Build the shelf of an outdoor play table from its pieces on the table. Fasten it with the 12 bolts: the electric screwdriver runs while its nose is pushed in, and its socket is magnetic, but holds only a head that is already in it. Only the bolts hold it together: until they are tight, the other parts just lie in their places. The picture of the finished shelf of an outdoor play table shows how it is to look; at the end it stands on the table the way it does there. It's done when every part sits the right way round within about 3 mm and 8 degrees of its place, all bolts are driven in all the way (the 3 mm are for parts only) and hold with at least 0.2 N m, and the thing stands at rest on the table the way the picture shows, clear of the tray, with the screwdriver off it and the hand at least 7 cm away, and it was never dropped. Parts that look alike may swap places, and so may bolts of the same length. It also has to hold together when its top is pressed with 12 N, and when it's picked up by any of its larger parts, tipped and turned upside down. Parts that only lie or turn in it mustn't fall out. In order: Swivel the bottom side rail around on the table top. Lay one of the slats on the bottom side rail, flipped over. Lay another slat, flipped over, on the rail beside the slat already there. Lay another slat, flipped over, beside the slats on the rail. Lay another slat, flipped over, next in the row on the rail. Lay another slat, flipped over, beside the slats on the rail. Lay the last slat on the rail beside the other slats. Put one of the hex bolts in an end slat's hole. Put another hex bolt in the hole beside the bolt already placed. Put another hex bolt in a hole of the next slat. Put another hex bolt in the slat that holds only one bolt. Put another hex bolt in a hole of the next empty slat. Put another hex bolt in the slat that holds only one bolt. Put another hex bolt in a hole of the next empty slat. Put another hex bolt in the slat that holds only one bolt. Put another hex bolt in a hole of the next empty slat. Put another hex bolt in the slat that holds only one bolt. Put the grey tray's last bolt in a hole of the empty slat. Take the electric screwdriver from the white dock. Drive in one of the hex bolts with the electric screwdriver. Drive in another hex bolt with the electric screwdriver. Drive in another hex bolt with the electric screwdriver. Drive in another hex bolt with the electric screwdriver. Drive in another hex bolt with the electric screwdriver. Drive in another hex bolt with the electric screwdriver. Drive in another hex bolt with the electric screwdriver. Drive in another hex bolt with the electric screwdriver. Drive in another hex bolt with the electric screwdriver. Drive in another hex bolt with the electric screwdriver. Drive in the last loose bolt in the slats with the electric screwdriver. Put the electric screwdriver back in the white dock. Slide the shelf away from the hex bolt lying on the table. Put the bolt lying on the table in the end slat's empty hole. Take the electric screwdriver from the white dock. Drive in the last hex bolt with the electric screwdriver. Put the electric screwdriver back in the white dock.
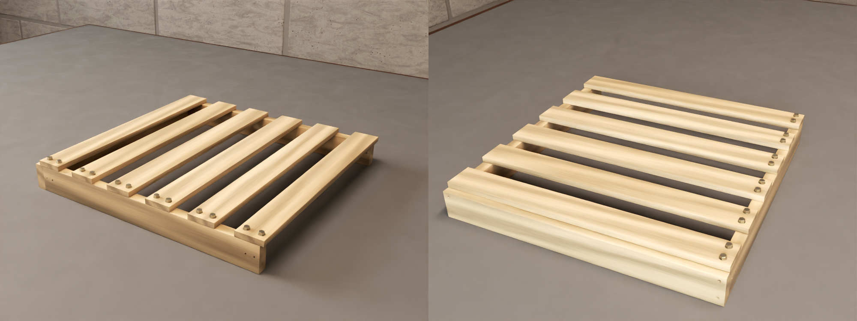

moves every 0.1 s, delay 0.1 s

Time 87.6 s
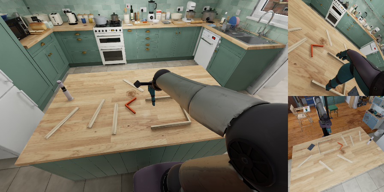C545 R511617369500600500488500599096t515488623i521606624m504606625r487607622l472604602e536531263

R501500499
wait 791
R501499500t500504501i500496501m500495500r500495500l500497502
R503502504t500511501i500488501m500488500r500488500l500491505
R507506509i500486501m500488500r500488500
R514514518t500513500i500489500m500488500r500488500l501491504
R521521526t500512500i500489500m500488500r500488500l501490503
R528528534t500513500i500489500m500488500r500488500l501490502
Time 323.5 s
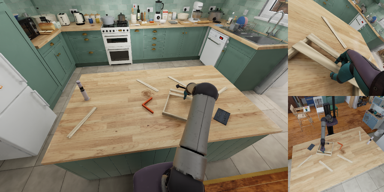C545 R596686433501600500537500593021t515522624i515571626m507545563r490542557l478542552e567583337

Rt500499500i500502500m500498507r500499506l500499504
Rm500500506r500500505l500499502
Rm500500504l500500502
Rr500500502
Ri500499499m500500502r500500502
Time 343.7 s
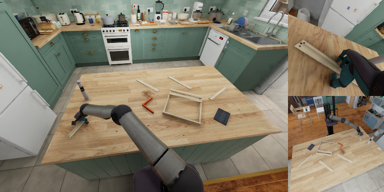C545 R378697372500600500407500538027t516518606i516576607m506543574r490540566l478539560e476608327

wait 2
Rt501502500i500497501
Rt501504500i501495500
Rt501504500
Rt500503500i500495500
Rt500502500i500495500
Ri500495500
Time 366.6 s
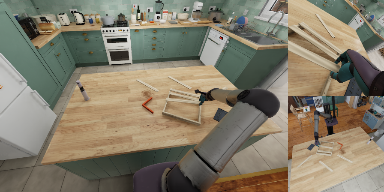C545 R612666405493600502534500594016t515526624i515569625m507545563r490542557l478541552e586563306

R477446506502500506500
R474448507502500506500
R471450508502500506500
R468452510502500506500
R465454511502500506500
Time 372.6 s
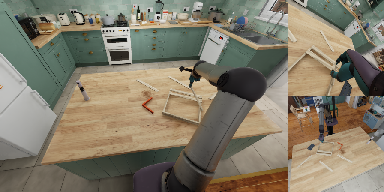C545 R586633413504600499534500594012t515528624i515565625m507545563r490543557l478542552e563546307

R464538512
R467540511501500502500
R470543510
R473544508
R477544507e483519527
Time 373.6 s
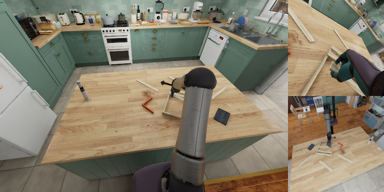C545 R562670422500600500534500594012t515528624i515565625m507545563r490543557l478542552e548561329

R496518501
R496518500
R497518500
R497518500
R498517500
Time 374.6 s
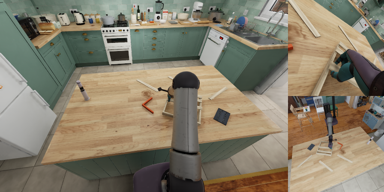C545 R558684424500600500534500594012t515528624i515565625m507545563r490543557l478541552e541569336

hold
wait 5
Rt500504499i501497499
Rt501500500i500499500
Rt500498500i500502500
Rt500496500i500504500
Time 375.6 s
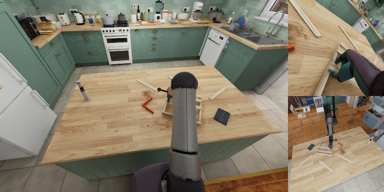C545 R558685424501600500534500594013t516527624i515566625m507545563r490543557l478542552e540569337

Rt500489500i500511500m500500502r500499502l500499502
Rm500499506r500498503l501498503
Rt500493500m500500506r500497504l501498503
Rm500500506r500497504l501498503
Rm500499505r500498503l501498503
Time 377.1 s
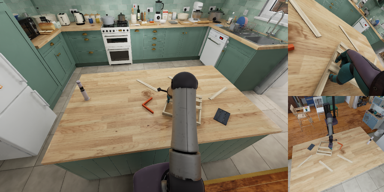C545 R558685424501600500534500594029t515516624i515577625m507543574r490540566l479539560e541569336

R502490498t500503500i500498500
R507485497t501511499i501490499m500500498r500500499l500500498
R516484494t501520496i502481496m500500497r500500497
R527486490t500499500i500501500m500500501r500500501l501500500
R539490485t499492501r500500501l500500501
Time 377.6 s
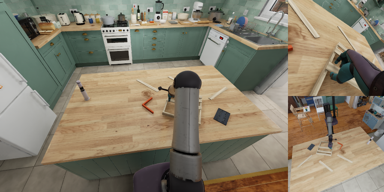C545 R561680423501600500534500594009t516530622i516564623m507543572r490540564l479539558e545565333

R547495482r500500502
R551497481
R549499481
R542499483
R531499487
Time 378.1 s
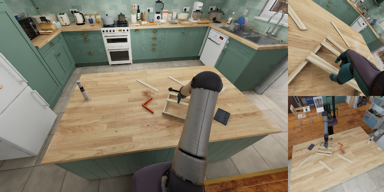C545 R579679416501600500534500594025t515519624i515575625m507543575r490540566l478539559e559564328

R520499492
hold
hold
hold
hold
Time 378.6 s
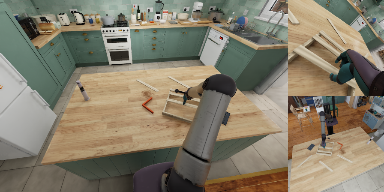C545 R584678414500600500534500594025t515519624i515575625m507543575r490540566l478539559e564563326

hold
hold
R500499499
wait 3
R500501499
R500504499
R500508499
R500512499
R500513499
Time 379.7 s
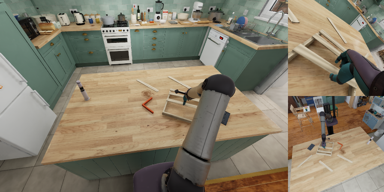C545 R588681413500600500534500594025t515519624i515575625m507543575r490540566l478539559e567565326

R500512499
R500509499
R499506499
hold
hold
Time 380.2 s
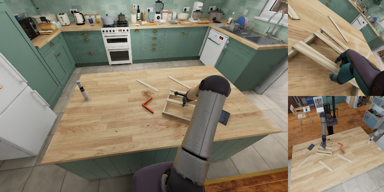C545 R588685413500600500534500594025t515519624i515575625m507543575r490540566l478539559e566568328

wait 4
Rt500506500i500496500
hold
Ri500496500
Rt500504500i500496500
Rt500504500i500496500
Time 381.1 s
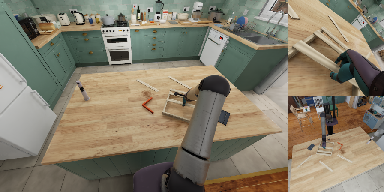C545 R588685413500600500534500594017t515525624i515570625m507543575r490540566l478539559e566568329

Rt500501500i500499500
Rt500503499i500497499m500500499r500500499
Rt501507498i501493498m500500497r500500497l501500497
hold
Rm500500497r500500497
Rt500507499m500500497r500500497l500500498
Rm500500497l500500498
Rm500500497r500500497l500501498
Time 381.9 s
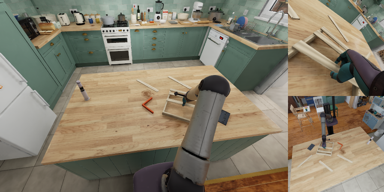C545 R588685412500600500534500594015t515526624i516569625m507543570r490540562l479539556e566568329

Rm500500497r500500497l500501498
Rm500500497l500501498
R501497501m500500497r500501498l500501498
R504491508500501500500l500501498
R507484515500502500500m500501498r500501499
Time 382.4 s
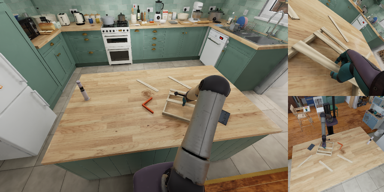C545 R589685413500600500534500594015t515526624i516569625m507544565r490541558l478541552e567568328

R509479521r500501499e515505496
R509480521500502500500
R506486514r500501499
Rr499502499
R500497500501500500500
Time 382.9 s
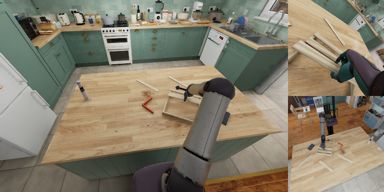C545 R588678422500600499536500593016t515526624i516569625m507545564r490542557l478541551e568569328

R500499499
hold
Rt501507498
hold
hold
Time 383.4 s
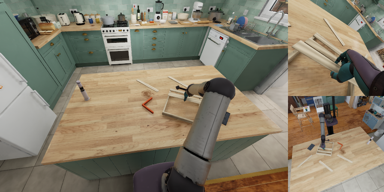C545 R588678422500600500536500593016t515526624i516569625m507545564r489543556l478541551e568569328

hold
Rt501506499
hold
hold
hold
hold
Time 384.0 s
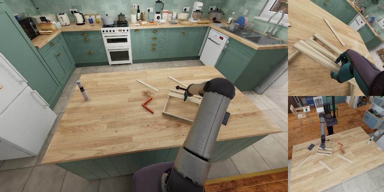C545 R588678422500600500536500593016t515526624i516569625m507545564r489543556l478541551e568569328

hold
hold
hold
hold
hold
Rt500507499
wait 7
R499500499
R499502499
R499505498500501500500
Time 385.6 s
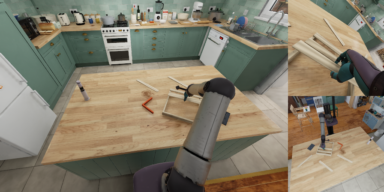C545 R588678422500600500536500593016t515526624i516569625m507545564r489543556l478541551e568569329

R498509498
R498511498500501500500
R498512499
R499511499
R500509499
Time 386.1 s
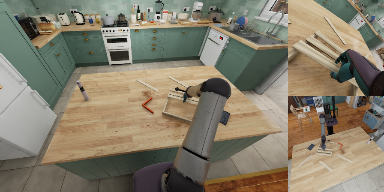C545 R591683420500600500538500593016t515526624i516569625m507545564r489543556l478541551e569572330

R500505499
R500503499
hold
hold
Ri500494499
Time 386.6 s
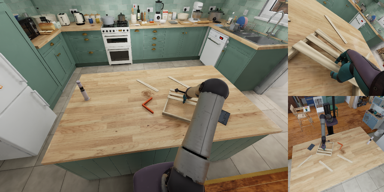C545 R591685420500600500538500593016t515526624i516569625m507545564r489543556l478541551e569573331

hold
hold
Ri501493499
hold
hold
hold
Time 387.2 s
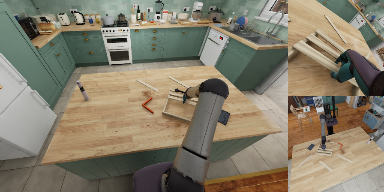C545 R591685420500600500538500593016t515526624i515569625m507545564r489543556l478541551e569573331

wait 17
R500500498500499500500
R500501498
hold
R499501500
hold
R500500501
hold
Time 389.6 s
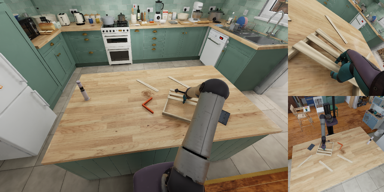C545 R591686420500600500537500593016t515526624i515569625m507545564r489543556l478541551e569573331

R501500499t501507498
hold
R500500497
R499500497
R499500497
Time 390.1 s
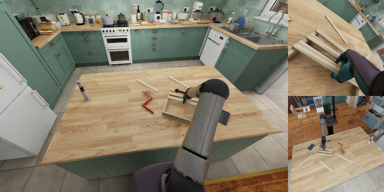C545 R591686420500600500537500593016t515526624i515569625m507545564r489543556l478541551e569573331

R498500497
R498500498
R499500499
R499500500t501505500
R500500500
Rt501505499
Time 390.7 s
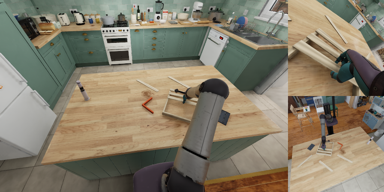C545 R591686420500600500537500593016t515526624i515570625m507545564r489543556l478541551e569573331

hold
hold
hold
hold
hold
hold
hold
hold
hold
Rt500506499
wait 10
Rt500503499i500496499
Rt499500500i500499500
Rt500498500i500502500
Rt500496500i500504500
hold
Rt500496500m500500501
Rm500499505r500500503l500499504
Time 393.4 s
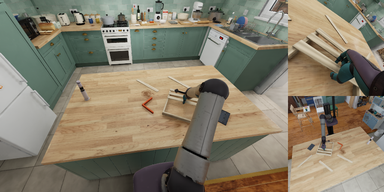C545 R591686420500600500537500593021t515523624i515573625m507545564r489543556l478541551e569573331

Rm500499507r500498506l500499503
Rt500499500m500499507r500499503l501497504
Rm499500505r500498505l501498503
Rl501499503
Rm500500502r501498503
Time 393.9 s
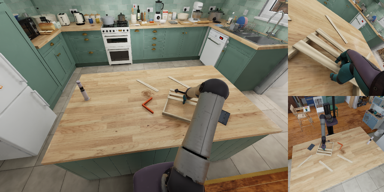C545 R591686420500600500537500593023t514520624i515574625m506543573r490541563l479538557e569573331

Rr500500502l500500502
Rr500500502
R500498499
R500496499
R500492499
R500487499
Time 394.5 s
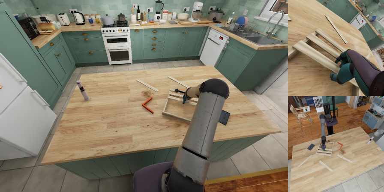C545 R591685420500600500537500593023t514520624i515574625m507543574r490540566l478538559e569573330

R500481499
R500477500
R500476500
R500481499
R499486499
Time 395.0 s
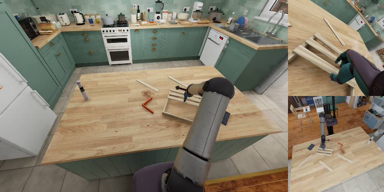C545 R591677420500600500537500593023t514520624i515574625m507543574r490540566l478538559e570569327

R499493499
hold
R500498499
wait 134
Rt501498501i500502501
Rt500492502i499510502
Rt500481502i499520501
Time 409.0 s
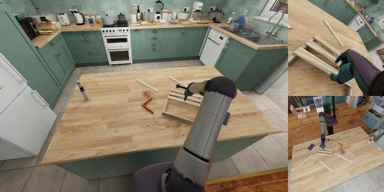C545 R591675420500600500537500593026t515519625i515576626m507543574r490540566l478538559e570567326

Rt500474499i500525498
Rt500477497i501521497
hold
hold
hold
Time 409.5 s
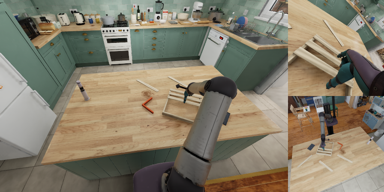C545 R591675420500600500537500593070t515489623i515604624m506543574r490540566l478538559e570567326

hold
Rt501499500
R498499501t501509501i500491501
R494499504t500511501i500488501e500503502
R486499510501500501500t500514501i500489500
R476500517501500502500
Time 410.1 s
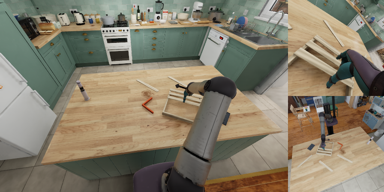C545 R586674423500600500537500593054t515499626i515591626m506543574r490540566l478538559e567567328

R467501524501500503500i500492488
R459501530501500503500t500501497i501488482
R456500534502499503500t500506493i501490484
R454500535502499504500t500511485i500497493
R453501535502500504500t501510484i500499498
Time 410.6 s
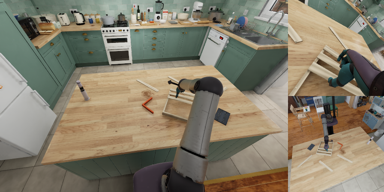C545 R574675434496600502536500593037t516508621i516578608m506543574r490540566l478538559e564572332

R453502535502500504500t500508495i500496499
R453502535502500504500t500510503i502488496m500500498r500500497l501501498
R455501535502500504500t499496503i500501500m500501500r500501500l500501501
R455500535502500503500t500498495m500500501r500500501
R455499534502500503500
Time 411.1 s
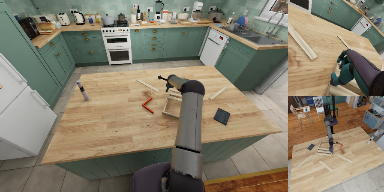C545 R552676452489599504536500593028t516516612i516575607m506544574r490541566l478539559e552586343

R456502532502499504500
R462507529
R470513523501500503500
R479518515
R488520508501500501500
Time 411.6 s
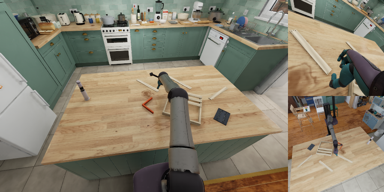C545 R535680464484599505536501593029t516516607i516577607m506543575r490540566l478539560e542604349

R495518503
R499512500
R500506499
hold
hold
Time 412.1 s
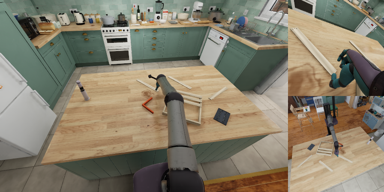C545 R534685465484599506536500593029t516516607i516577607m506543575r490540566l478539560e541610350

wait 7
R501502498
R501506498
R501513498
R500518498500501500500
R500520498
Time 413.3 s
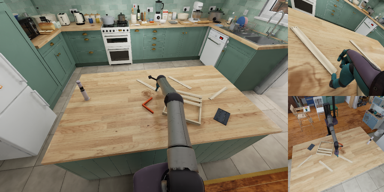C545 R534688465484599506536500593029t516516607i516577607m506543575r490540566l478539560e541611350

R500519498
R500515499
R500512499
R500507499
R500504498
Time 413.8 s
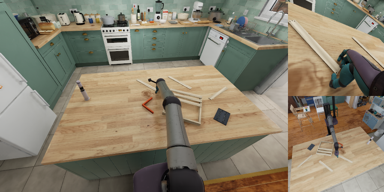C545 R534696465484599506536500593029t516516607i516577607m506543575r490540566l478539560e539619350

R500501498
hold
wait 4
Rt501506499i501495500
R500500499
R500499499i500495500
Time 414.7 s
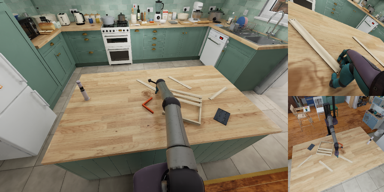C545 R534697465484599506536500593023t517520606i517574607m506543575r490540566l478539560e539620350

Ri500495500
R501497498i500495500
Rt500501500i501495500
R501498498t499499500i500499499m500500499l501500499
Rt499502499i500497498m500500497r500500498l501500498
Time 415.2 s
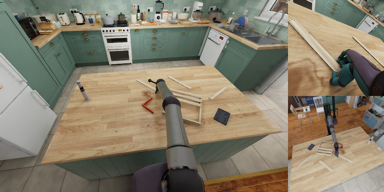C545 R534696465484599506536500593019t517522606i517569608m506543574r490540566l478539560e539619350

Rt500506498i501495497r500500497l501500497
Rm500500497r500500497
Rt500508498i501492498m500500497r500500497l500500497
Rm500500497r500500497
Ri501491498m500500497r500500497l500500498
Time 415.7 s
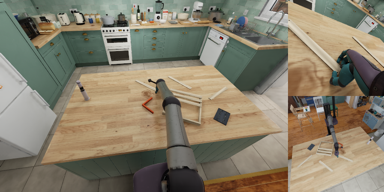C545 R534696465484599506537500593018t517523606i517569607m507543570r490540562l479540556e539619350

Rm500500497r500500497l501501498
Rm500500497l501501498
Rm500500497r500501497l500501498
R498500497500499500500t501507497m500500497l500500498
R494500494500498500500m500501498l500501498
